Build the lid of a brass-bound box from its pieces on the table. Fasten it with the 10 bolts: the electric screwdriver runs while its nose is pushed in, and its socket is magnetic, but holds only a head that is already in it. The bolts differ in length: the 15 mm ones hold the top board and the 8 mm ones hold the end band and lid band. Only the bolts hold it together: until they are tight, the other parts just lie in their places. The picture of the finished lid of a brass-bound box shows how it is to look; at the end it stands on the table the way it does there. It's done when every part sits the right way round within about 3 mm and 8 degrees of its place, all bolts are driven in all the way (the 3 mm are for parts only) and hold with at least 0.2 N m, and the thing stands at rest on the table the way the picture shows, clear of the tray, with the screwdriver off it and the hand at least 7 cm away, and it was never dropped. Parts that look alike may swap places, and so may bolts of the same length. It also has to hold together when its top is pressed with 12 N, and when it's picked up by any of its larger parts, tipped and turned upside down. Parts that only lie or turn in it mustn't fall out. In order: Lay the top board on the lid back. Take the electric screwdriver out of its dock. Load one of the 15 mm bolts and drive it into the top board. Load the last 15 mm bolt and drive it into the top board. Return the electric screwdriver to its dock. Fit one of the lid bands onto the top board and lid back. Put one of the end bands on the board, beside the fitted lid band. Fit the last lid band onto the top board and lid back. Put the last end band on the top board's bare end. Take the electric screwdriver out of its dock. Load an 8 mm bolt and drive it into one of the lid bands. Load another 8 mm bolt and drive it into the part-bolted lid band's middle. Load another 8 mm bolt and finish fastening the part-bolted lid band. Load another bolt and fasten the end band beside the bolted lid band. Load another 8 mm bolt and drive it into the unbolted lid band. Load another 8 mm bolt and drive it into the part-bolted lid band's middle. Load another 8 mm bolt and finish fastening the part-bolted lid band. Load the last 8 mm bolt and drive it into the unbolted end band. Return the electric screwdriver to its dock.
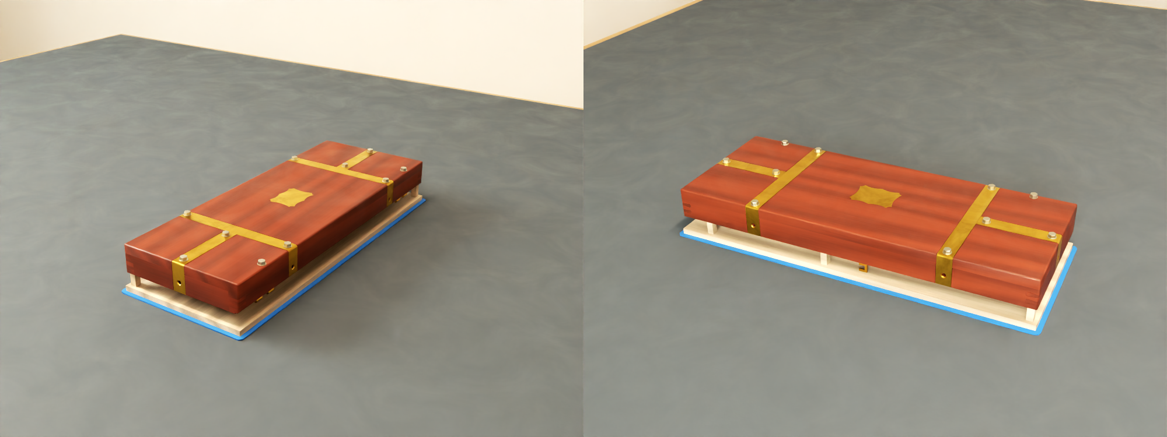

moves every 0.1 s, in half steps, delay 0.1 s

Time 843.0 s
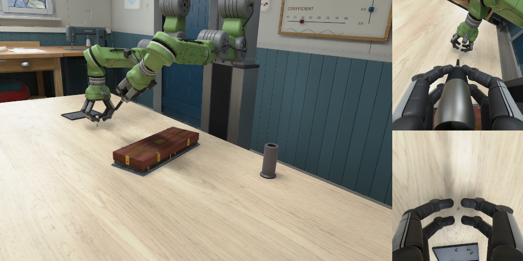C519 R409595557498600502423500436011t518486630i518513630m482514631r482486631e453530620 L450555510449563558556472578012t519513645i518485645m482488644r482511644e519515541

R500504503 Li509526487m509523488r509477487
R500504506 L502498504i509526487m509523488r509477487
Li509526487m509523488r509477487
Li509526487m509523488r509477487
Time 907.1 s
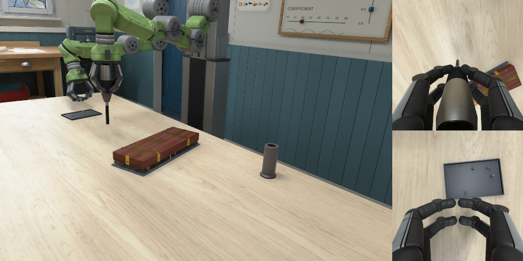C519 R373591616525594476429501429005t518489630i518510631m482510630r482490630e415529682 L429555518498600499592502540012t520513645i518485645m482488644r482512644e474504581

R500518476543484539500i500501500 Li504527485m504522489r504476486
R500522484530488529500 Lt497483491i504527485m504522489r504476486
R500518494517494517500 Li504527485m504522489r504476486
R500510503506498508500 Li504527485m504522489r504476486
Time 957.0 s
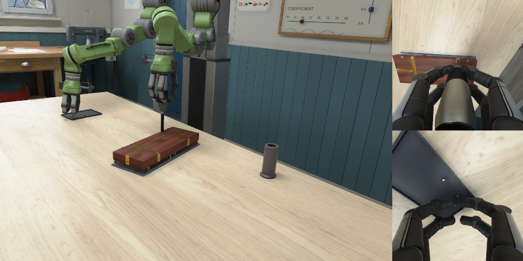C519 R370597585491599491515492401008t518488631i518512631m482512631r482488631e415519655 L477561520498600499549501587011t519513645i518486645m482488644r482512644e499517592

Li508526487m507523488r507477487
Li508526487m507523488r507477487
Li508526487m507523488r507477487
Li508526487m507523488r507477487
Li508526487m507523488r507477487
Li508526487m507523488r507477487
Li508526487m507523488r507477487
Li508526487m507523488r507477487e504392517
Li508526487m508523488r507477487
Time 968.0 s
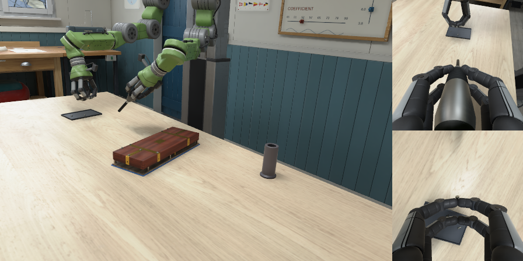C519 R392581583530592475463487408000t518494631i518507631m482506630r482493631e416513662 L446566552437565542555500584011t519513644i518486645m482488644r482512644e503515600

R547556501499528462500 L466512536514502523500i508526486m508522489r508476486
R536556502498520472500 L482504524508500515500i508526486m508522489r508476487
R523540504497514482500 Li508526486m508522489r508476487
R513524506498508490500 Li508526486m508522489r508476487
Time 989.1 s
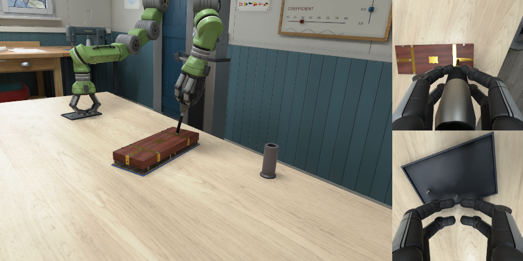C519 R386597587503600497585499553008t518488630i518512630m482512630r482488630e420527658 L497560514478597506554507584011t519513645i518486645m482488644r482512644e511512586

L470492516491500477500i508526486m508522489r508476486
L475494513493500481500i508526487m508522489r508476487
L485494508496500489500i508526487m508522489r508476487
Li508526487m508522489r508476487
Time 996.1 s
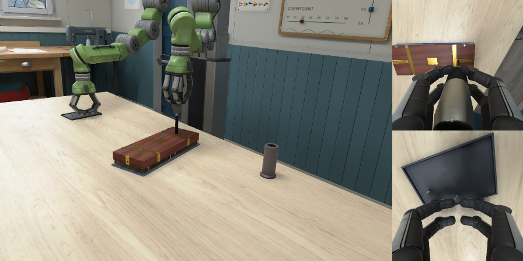C519 R386597587503600497585499553008t518488630i518512630m482512630r482488630e420527657 L490561516497600499555502584011t519513645i518486645m482488644r482512644e504515590

Li508526486m508522489r508476487
Li508526487m508522489r508476487
L499508504i508526486m508522489r508476487
Li508526486m508522489r508476487
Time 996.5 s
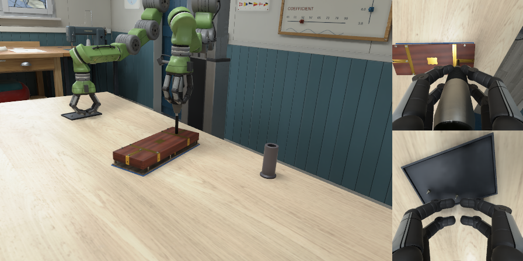C519 R386597587503600497585499553008t518488630i518512630m482512630r482488630e420527657 L490561516497600499555502584011t519513644i518486645m482488644r482512644e504515590

Li508526486m508522489r508476487
Li508526486m508522489r508476487
Li508526486m508522489r508476487
Li508526486m508522489r508476487
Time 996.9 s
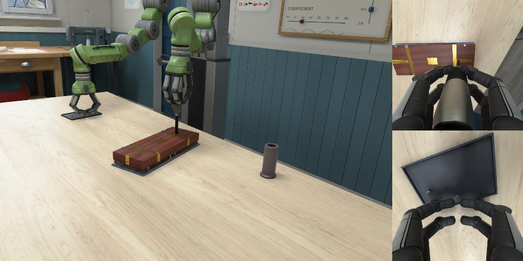C519 R386597587503600497585499553008t518488630i518512630m482512630r482488630e420527657 L490561516498600499555502584011t519513644i518486645m482488644r482512644e504515590

Li508526486m508522489r508476487
Li508526486m508522489r508476487
Li508526486m508522489r508476487
Li508526486m508522489r508476487
Li508526486m508522489r508476487
Li508526486m508522489r508476487e501404514
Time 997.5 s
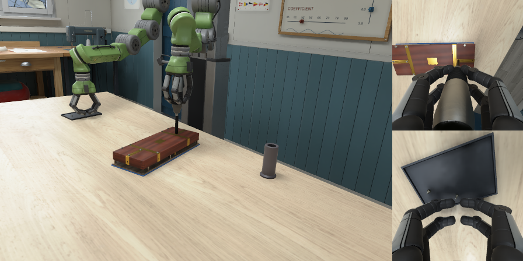C519 R386597587503600497585499553008t518488630i518512630m482512630r482488630e420527657 L490561516498600499555502584011t519513644i518486645m482488644r482512644e504515590

Li508526486m508522489r508476487
L502506507i508526486m508522489r508476487
L502500507i508526486m508522489r508476487e500500503
L502492504i508526486m508522489r508476487
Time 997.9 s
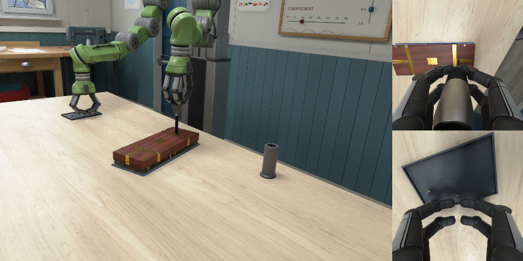C519 R386597587503600497585499553008t518488630i518512630m482512630r482488630e420525657 L490561516498600499555502584011t519513644i518486645m482488644r482512644e504503592

L500488503i508526486m508522489r508476487
L500486503i508526486m508522489r508476487e500506497
Re498494499 L500484506i508526486m508522489r508476487
L500484506i508526486m508522489r508476487
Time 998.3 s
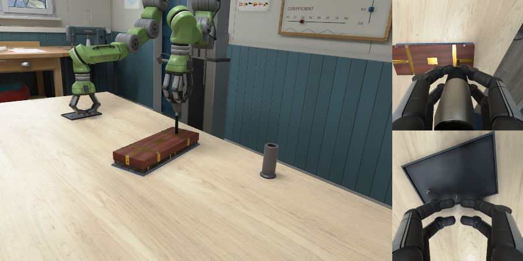C519 R386597587503600497585499553008t518488630i518512630m482512630r482488630e420526657 L490560516498600500555501584011t519513644i518486645m482488644r482512644e504504592

Li508526486m508522489r508476487
Li508526486m508522489r508476487
Li508526486m508522489r508476487
Li508526486m508522489r508476487
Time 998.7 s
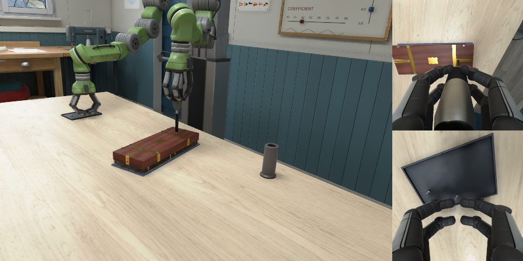C519 R386597587503600497585499553008t518488630i518512630m482512630r482488630e420525657 L490558516498600500555502584011t519513644i518486645m482488644r482512644e504503592

Li508526486m508522489r508476487
Li508526486m508522489r508476487
Li508526486m508522489r508476487
Li508527486m508522489r508476487
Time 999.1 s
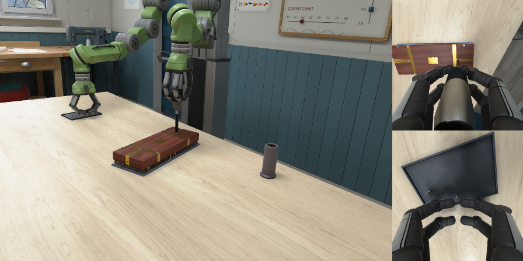C519 R386597587503600497585499553008t518488630i518512630m482512630r482488630e420525657 L490559516498600500555502584011t519513644i518486645m482488644r482512644e504503592

Li508527486m508522489r508476487
Li508526486m508522489r508476487
Li508527486m508522489r508476487
Li508527486m508522489r508476487
Li508527486m508522489r508476487
Li508527486m508522489r508476487
Li508527486m508522489r508476487
Li508527486m508522489r508476487
Li508527486m508522489r508476487
Li508527486m508522489r508476487
Li508527486m508522489r508476487
Li508527486m508522489r508476487
Li508527486m508522489r508476487
Li508527486m508522489r508476487
Li508527486m508522489r508476487
Li508527486m508522489r508476487
Li508527486m508522489r508476487
Li508527486m508522489r508476487
Li508527486m508522489r508476487
Li508527486m508522489r508476487
Li508527486m508522489r508476487
R500502503499498502500 Li508527486m508522489r508476487
R502506504499492502500 Li508527486m508522489r508476487
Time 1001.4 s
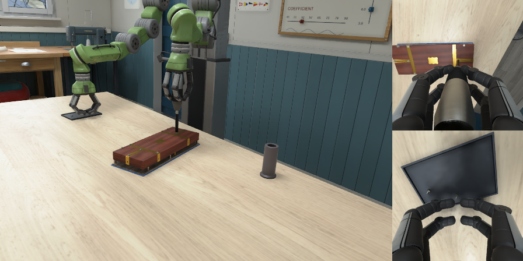C519 R386597587503600497585499553008t518488630i518512630m482512630r482488630e420525657 L490559516498600500555502583011t519513644i518486645m482488644r482512644e504503592

R503510503500490500500 Li508527486m509522489r508476487
R502510501500490500500 Li508527486m509522489r508476487
R502508501 Li508527486m509522489r508476487
R502508504 Li508527486m509522489r508476487
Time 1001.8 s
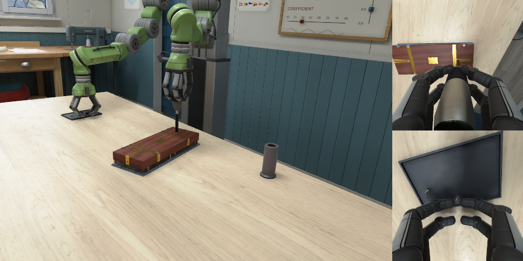C519 R387600587503600497581500559008t518488630i518512630m482512630r482488630e420525657 L490559516498600500555502584011t519513644i518486645m482488644r482512644e504503592

R499504504500498500500 Li508527486m509522489r508476487
Li508527486m509522489r508476487
Li508527486m509522489r508476487
Li508527486m509522489r508476487
Li508527486m509522489r508476487
Li508527486m509522489r508476487
Rt500505500i500495500m500495500r500505500 Li508527485m509522489r508476486
Li508527485m509522489r508476486
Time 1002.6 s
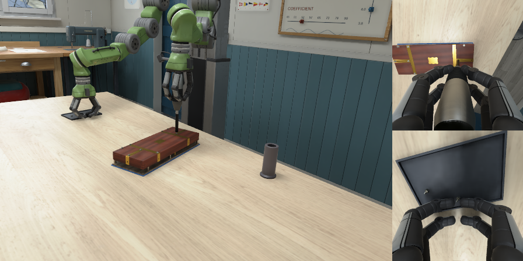C519 R386601587503600497580499560008t518488630i518512630m482512630r482488630e420525657 L490559516498600500555502583011t519513644i518486645m482488644r482512644e504503592

Rt500505500i500495500m500495500r500505500 Li508527485m509522489r508476486
Rt500504500i500495500m500495500r500505500 Li508527485m509522489r508476486
Rt500500499i500498499m500498499r500502499 Li508527485m509522489r508476486
Rt500501499i500496498m500497498r500503498 Li508527485m509522489r508476486
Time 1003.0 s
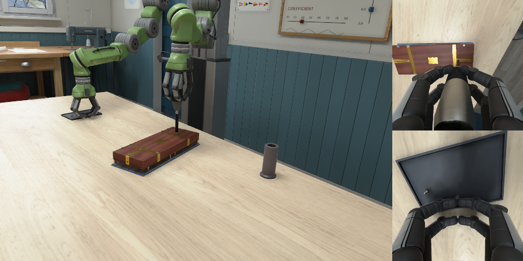C519 R386601587503600497580499560000t518493631i518507631m482507631r482493631e420525657 L490559516498600500555502583011t519513644i518486645m482488644r482512644e504503592

Rt500502499m500496498r500504498 Li508527485m509522489r508476486
Ri500496498 Li508527485m509522489r508476486
Li508527485m509522489r508476486
Li508527485m509522489r508476486
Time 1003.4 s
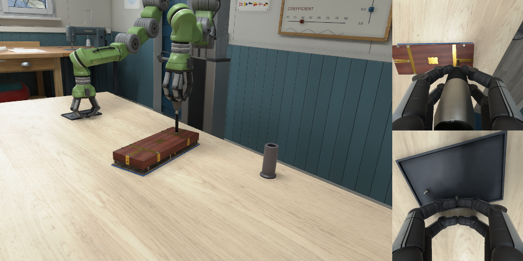C519 R386601587503600497580499560000t518493631i518507631m482506631r482494631e420525657 L490559516498600500555502584011t519513644i518486645m482488644r482512644e504503592

Li508527485m509522489r508476486
Li508527485m509522489r508476486
Li508527485m509522489r508476486
Li508527485m509522489r508476486
Li508527485m509522489r508476486
Li508527485m509522489r508476486
Li508527485m509522489r508476486
Li508527485m509522489r508476486
Li508527485m509522489r508476486
Li508527485m509522489r508476486
Li508527485m509522489r508476486
Li508527485m509522489r508476486
Li508527485m509522489r508476486
Li508527485m509522489r508476486
Li508527485m509522489r508476486
Li508527485m509522489r508476486
Li508527485m509522489r508476486
Li508527485m509522489r508476486
Li508527485m509522489r508476486
Li508527485m509522489r508476486
Li508527485m509522489r508476486
Li508527485m509522489r508476486
Li508527485m509522489r508476486
Li508527485m509522489r508476486
Li508527485m509522489r508476486
Li508527485m509522489r508476486
Li508527485m509522489r508476486
Li508527485m509522489r508476486
Li508527485m509522489r508476486
Li508527485m509522489r508476486
Li508527485m509522489r508476486e498508496
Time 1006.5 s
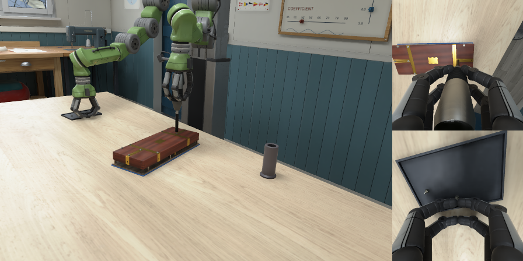C519 R386601587503600497580499560000t518493631i518507631m482506631r482494631e420525657 L490559516498600500555502583011t519513644i518486645m482488644r482512644e504503592

R502496504e498496499 L500490506i508527485m509522489r508476486
R502492504 L496482507502500501500i508527485m509522489r508476486e498502496
R500486503 L485470514505500507500i509527485m509522489r508476486
R502482504498504499500 L472468526509500514500i509527485m509522489r508476486e500494494
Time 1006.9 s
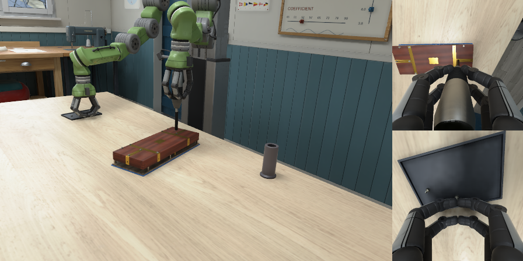C519 R387600587503600497580499560000t518493631i518506631m482506631r482494631e420526657 L489556517496600501555501584011t519513644i518486645m482488644r482512644e504504592

R502470501498512496500 L457464537514500523500i509527485m509522489r508476486e500492497
R503460503498526493500 L445468551520502528500i509527485m509522489r508476486e500492500
R507448501498540490500e496488505 L436472556522502532500i509527485m509522489r508476486e500494503
R511444502498552487500 L430480559524500534500i509527485m509522489r508476486e499502504
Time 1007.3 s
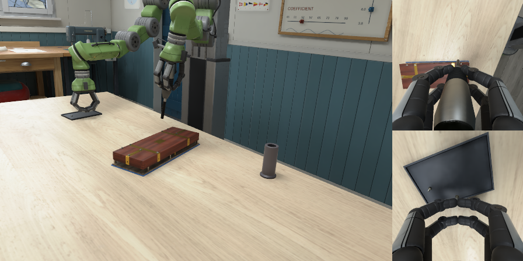C519 R387593587506600495588497548000t518493631i518506631m482506631r482494631e420523658 L479550526480597512556501583011t519513644i518486645m482488644r482512644e504503593

R514446502500560484500e498490506 L429488563525500535500i509527485m509522489r508476486e499512507
R514448499500566482500 L429492563524502537500i509527485m509522489r508476486
R514464502501566480500 L431504564527502536500i509527485m509522489r508476486e499526513
R511472499503564481500 L431506562525500535500i509527485m509522489r508476486
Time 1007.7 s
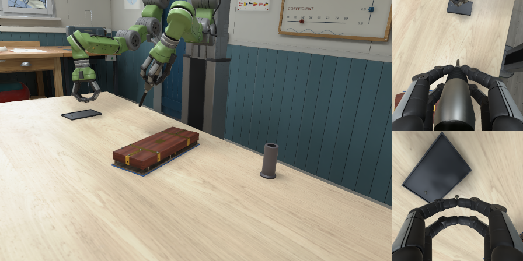C519 R390582586514598490599487504000t518493631i518506631m482506631r482494631e420522660 L463548539456585528556501583011t519513644i518486645m482488644r482512644e504504596

R513486501504564480500 L432518560525500535500i509527485m509522489r508476486
R513492501506564478500 L437534554522502532500i509527485m509522489r508476486
R513496501507564477500 L447552549519502530500i509527485m509522489r508476486
R513498501508564475500 L454564544517500526500i509527485m509522489r508476486
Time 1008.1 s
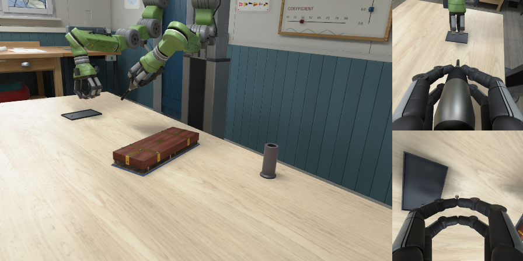C519 R393579585522596484586473458000t518493631i518506631m482506631r482494631e419520662 L448554551439567542557500582011t519513644i518486645m482488644r482512644e504511599

R513502501510562477500 L459566538514500520500i509527485m509522489r508476486
R511500499511562475500 L467556529510500516500i509527485m509522489r508476486
R513498501512562474500 L479540519506498511500i509527485m509522489r508476486
R514498502512560474500 L489522509505498507500i509527485m509522489r508476486
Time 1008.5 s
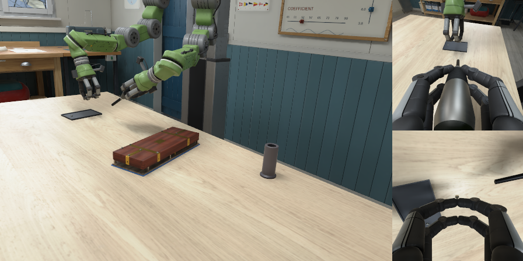C519 R395580584531593479551465421000t518493631i518506631m482506631r482494631e418519663 L440567558431553548557500582011t519513644i518486645m482488644r482512644e503521601

R514500502515560473500t500502498 L496506505i509527485m509522489r508476486
R513506501516560472500 Li509527485m509522489r508476486
R513516501516558472500 Li509527485m509522489r508476486
R513526501519558472500 Li509527485m509522489r508476486
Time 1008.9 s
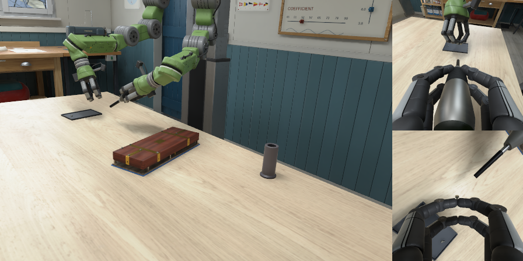C519 R399581584539588474504470405000t518493631i518506631m482506631r482494631e417517664 L439569558429551549557499582011t519513644i518486645m482488644r482512644e503523601

R513536501519556472500 Li509527485m509522489r508476486
R513542501519554472500t500502499e493516499 Li509527485m509522489r508476486
R511546502519550472500 Li509527485m509522489r508476486
R510540501515542476500 Li509527485m509522489r508476486
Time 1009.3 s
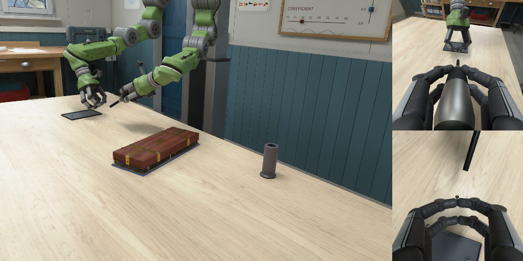C519 R401589583546583469460489409000t518493630i518506631m482506631r482494631e416518664 L439569558429551549556499583011t519513644i518486645m482488644r482512644e503523601

R506524500509528484500e497516500 Li509527485m509522489r508476486
R505516504505516491500 Li509527485m509522489r508476486e498498499
Li509527485m509522489r508476486
Lt497483492i509527486m509522489r508476486
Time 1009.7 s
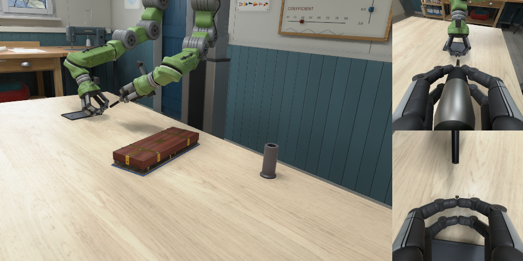C519 R402595583549580466443500418000t518493630i518506631m482506631r482494631e415522664 L439569558429551549556500583011t519513644i518486645m482488644r482512644e503524601

Li509527485m509522489r508476486
Li509527485m509522489r508476486
Li509527485m509522489r508476486
Li509527485m509522489r508476486
Li509527485m509522489r508476486
Li509527485m509522489r508476486
Li509527485m509522489r508476486
Li509527485m509522489r508476486
Li509527485m509522489r508476486
Li509527485m509522489r508476486
Li509527485m509522489r508476486
Li509527485m509522489r508476486
Li509527485m509522489r508476486
Li509527485m509522489r508476486
Li509527485m509522489r508476486
Li509527485m509522489r508476486
Li509527485m509522489r508476486
Li509527485m509522489r508476486
Li509527485m509522489r508476486
L499496504i509527485m509522489r508476486
L494494510501494493500i509527485m509522489r508476486
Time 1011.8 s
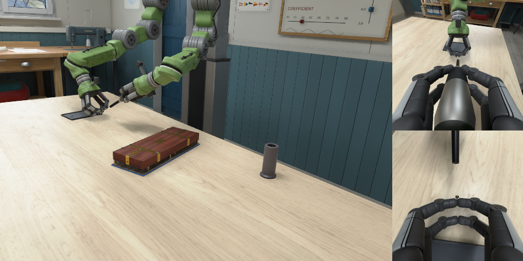C519 R402595583549581466443500418000t518493630i518506631m482506631r482494631e415521664 L439569558429551549556500583011t519513645i518486645m482488644r482512644e503523601

L487490515505490485500i509527485m509522489r508476486
R502498504 L480488520508486478500i509526485m509522489r508476486
L473488522508482475500i509526485m509522489r508476486
L472492523510482477500i509526486m509522489r508476486
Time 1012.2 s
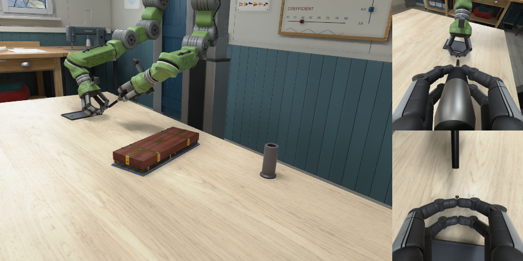C519 R403595583549581466443500418000t518493630i518506631m482506631r482494631e415521664 L436568561431556546550491586011t519513645i518486645m482488644r482512644e502522605

L473494522509486481500i509526486m509522489r508476486
L477504520505492488500i509526486m509522489r508476486
L483510517i509526486m509522489r508476486
L488510514i509526486m509522489r508476486
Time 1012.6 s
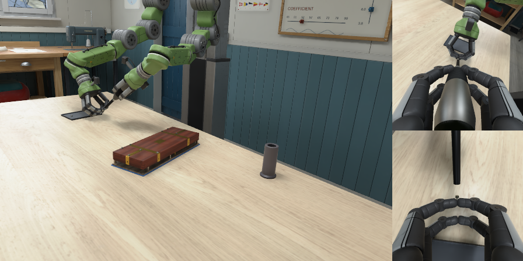C519 R403595583549581466443500418000t518493630i518506631m482506631r482494631e415521664 L430568565435563542539480590011t519513645i518486645m482488644r482512644e501522609

L492504506i509526486m509522489r508476486
R500496503 L496500505i509526486m509522489r508476486
L498500506i509526486m509522489r508476486
Li509526486m509522489r508476486
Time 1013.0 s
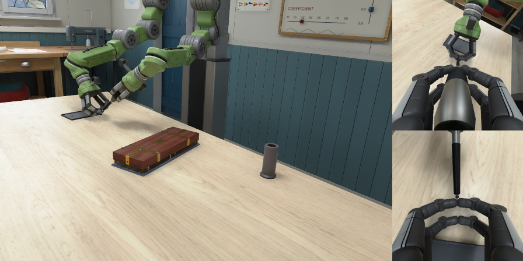C519 R403595583549581466443500418000t518493630i518506631m482506631r482494631e415521664 L428570566435563543539480590011t519513645i518486645m482488644r482512644e500523610

L500496503i509526486m509522489r508476486
Li509526486m509522489r508476486
Li509526486m509522489r508476486
Li509526486m509522489r508476486
Ri500496497 Li509526486m509522489r508476486
Li509526486m509522489r508476486
